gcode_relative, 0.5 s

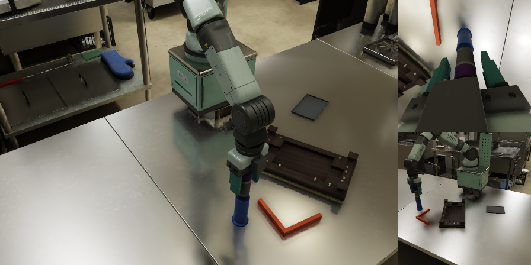R 503 -255 160, 0 0 -100, 10 -99 0, 58. Camera 972 -709 882, -63 42 -65, 56 83 0

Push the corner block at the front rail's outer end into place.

G91 G1 X-0.4 Y1.2 Z57.1 A0.0 B0.0 C0.0 S69.4
